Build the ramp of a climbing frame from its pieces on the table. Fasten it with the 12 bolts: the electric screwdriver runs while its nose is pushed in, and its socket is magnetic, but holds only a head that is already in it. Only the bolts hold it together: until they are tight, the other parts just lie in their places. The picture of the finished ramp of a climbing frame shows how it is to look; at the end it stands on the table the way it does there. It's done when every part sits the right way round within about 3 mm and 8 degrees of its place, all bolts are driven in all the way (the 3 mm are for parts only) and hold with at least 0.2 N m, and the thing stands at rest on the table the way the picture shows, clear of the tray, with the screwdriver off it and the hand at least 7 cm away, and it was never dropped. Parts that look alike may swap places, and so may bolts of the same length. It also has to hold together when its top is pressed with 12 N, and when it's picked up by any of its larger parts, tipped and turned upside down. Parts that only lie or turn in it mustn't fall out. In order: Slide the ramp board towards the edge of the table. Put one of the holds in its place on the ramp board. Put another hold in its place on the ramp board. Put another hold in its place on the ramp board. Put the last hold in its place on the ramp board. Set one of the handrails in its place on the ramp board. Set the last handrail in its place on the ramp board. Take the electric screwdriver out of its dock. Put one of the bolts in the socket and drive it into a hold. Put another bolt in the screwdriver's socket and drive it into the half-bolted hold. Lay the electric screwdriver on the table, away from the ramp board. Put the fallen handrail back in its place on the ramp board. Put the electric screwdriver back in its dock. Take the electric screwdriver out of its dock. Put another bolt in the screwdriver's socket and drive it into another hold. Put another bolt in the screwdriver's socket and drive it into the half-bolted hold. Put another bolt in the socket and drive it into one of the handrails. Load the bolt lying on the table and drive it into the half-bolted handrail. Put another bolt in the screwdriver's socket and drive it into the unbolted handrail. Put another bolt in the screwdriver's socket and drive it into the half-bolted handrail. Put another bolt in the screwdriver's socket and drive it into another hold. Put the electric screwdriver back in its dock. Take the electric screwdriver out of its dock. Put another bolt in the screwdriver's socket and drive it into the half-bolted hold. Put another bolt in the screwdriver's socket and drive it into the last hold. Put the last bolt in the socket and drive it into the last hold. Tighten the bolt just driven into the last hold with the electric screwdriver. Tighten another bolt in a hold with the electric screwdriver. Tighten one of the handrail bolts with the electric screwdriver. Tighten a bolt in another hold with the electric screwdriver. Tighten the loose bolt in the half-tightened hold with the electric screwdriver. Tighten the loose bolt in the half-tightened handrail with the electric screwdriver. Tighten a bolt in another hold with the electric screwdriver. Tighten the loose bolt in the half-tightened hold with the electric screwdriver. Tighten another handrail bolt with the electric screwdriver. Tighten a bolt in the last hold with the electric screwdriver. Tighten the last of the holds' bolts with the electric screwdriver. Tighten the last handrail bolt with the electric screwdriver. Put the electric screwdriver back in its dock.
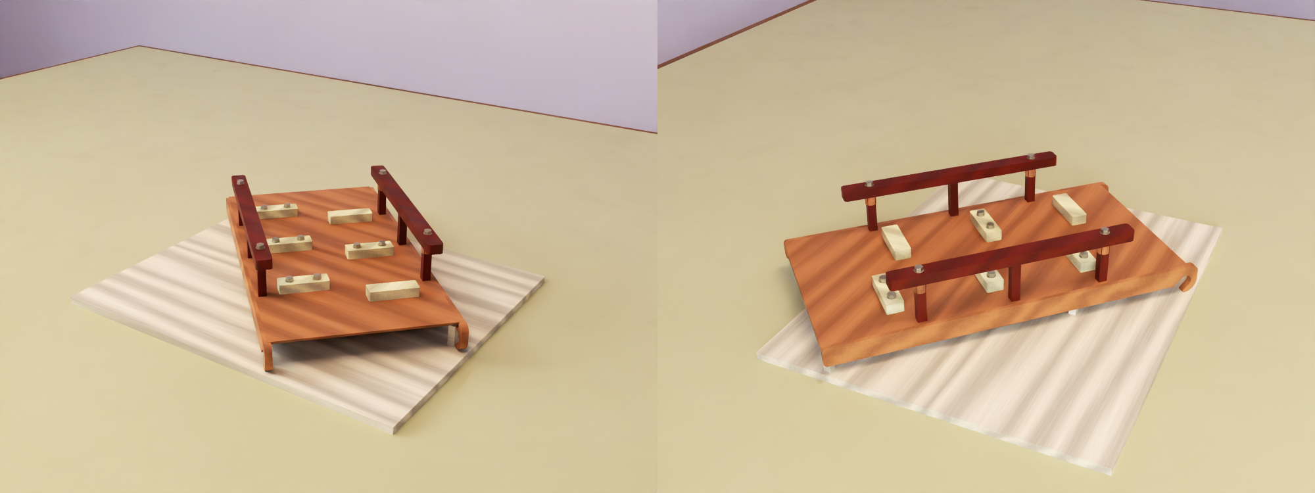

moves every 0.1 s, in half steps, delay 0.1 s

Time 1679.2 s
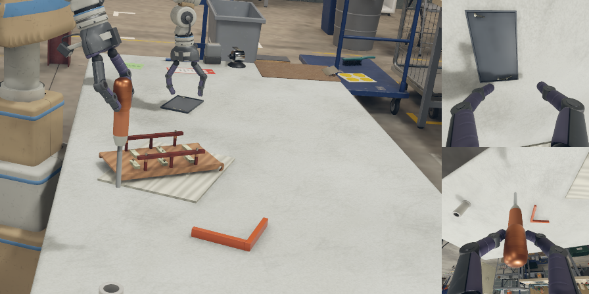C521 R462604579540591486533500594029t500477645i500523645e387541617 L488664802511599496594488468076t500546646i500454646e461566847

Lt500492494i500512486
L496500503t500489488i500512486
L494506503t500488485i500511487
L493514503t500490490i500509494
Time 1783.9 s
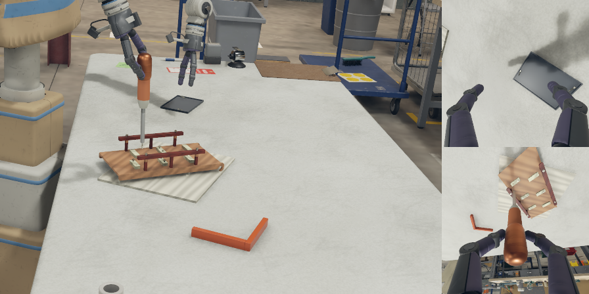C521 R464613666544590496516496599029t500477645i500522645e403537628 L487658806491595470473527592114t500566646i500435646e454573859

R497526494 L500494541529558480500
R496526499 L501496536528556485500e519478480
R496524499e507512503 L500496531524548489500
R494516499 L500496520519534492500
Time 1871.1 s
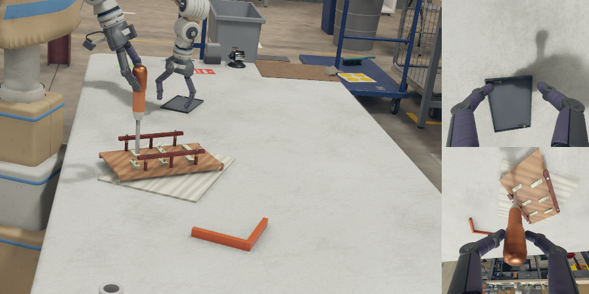C521 R462620666544590496514498599029t500476645i500522645e403540627 L478674805489599504406488532076t500547646i500453647e462578841

L496506501
L494506503
L493504503
L492502501
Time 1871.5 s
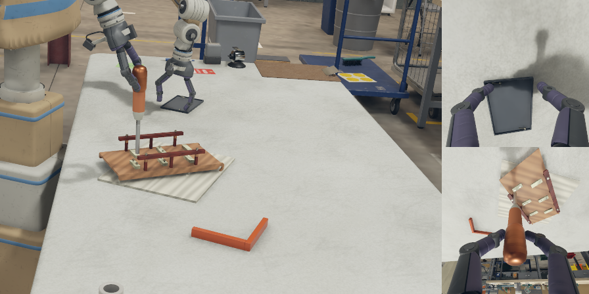C521 R462620665544590496514498599029t500476645i500522645e403540627 L478676805489599504406488532076t500547646i500453647e462579841

L490500502
L489500504i500501500
L487500505
L485500505i500503500
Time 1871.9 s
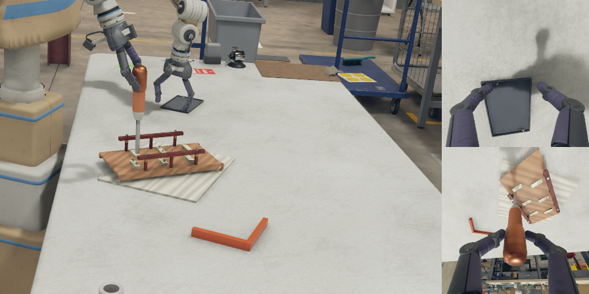C521 R462620665544590496514498599029t500476645i500522645e403540627 L476676805490599504406489532078t500547646i500452646e461580842

L482500503e502496498
L483500505
L483500505i500503501
L483500505
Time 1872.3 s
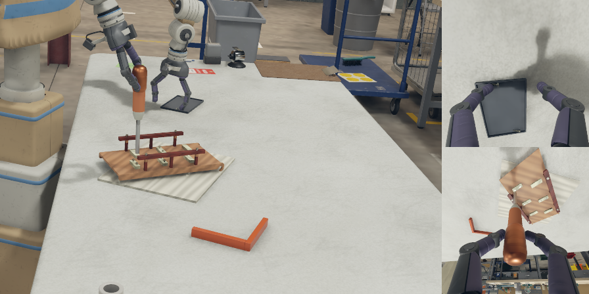C521 R462620665544590496514498599029t500476645i500522645e403540627 L474676806490599504406489532077t500546646i500453646e461579844

L481500506
L481500506
Rt500523490 L487500505
L493500503i500504500
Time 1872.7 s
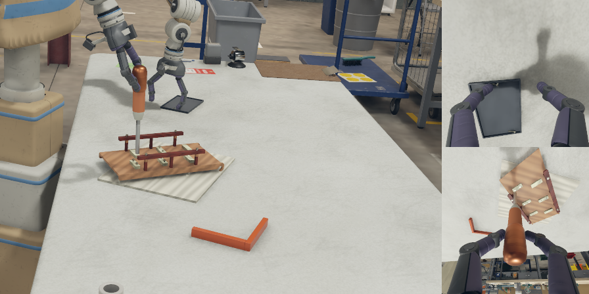C521 R462620665544590496514498599029t500476645i500522645e403540627 L471676807490599504406489532077t500546646i500453647e460579846

L496498503i500505500
L498496500
L500492500
L500488500i500500501
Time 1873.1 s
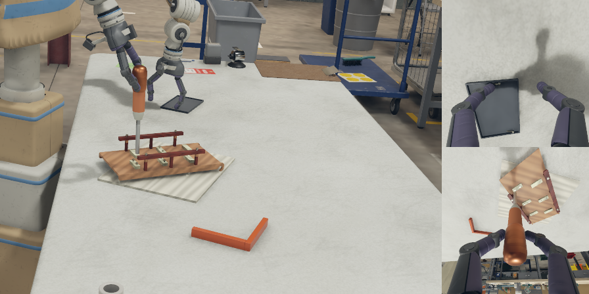C521 R462620665544590496514498599029t500477645i500522645e403540627 L471676807490599504406489532075t500546646i500455646e460579846

L500482500i500498500
L500476498i500497500
L498470498
L496468501
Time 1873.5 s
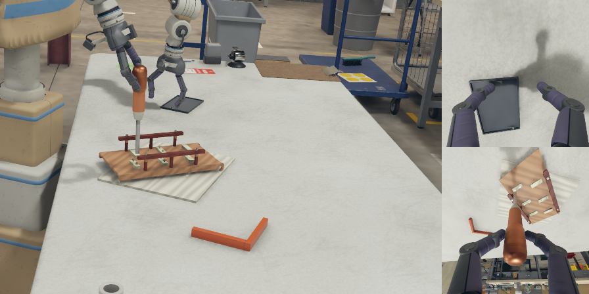C521 R462620666544590496514498599029t500477645i500522645e403540627 L471673807489599504406489532075t500547646i500455647e460578846

L498474500e507478497
L498480500
L498488500
hold
